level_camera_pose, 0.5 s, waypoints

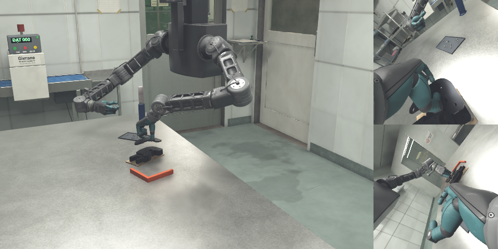R -372 538 2071, 95 1 32, 32 9 -94, 29, tips 16 16 107, 16 78 107, 6 44 74, -10 40 66. L -200 635 1761, -6 100 -7, 75 0 -66, 17, tips 16 -25 107, 18 -68 107, 6 -45 63, -10 -43 55. Base. Camera 700, 0 30 95, 100 1 0
R407634768595501532532509406029t500500500i500500500m500500500r500500500 L450659690494600493575500434017t500500500i500500500m500500500r500500500 B500500500

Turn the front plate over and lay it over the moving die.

R407634768595501533532509406029t500499500i500501500m499500500 L452664686495600501575505434001t500489496i502511494m500501500
